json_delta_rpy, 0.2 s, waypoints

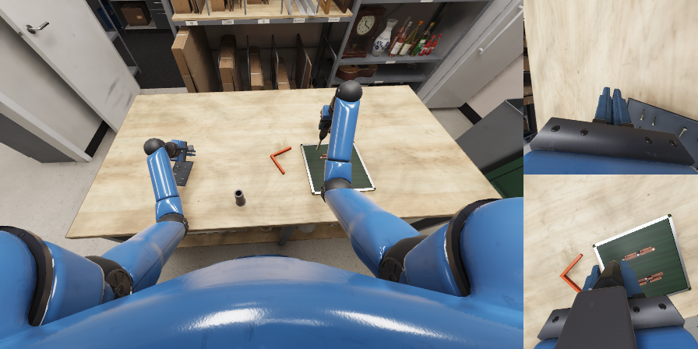R 667 -322 220, 33 -6 -94, -17 -99 0, 37. L 668 318 74, 52 -27 -81, -81 14 -57, 6. Base. Camera 99 -4 773, 52 -3 -86, -6 -100 0

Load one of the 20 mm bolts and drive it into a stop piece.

{"right": {"position": {"x": -2.8, "y": -36.9, "z": -5.4}, "rotation": {"roll": -0.1, "pitch": 0.0, "yaw": -0.1}, "grip": 0.29}, "left": {"position": {"x": 0.6, "y": 50.3, "z": -12.1}, "rotation": {"roll": 11.0, "pitch": 8.4, "yaw": 0.3}, "grip": 0.09}, "base": {"forward": 0.0, "left": -0.1, "turn_left": 0.0}}
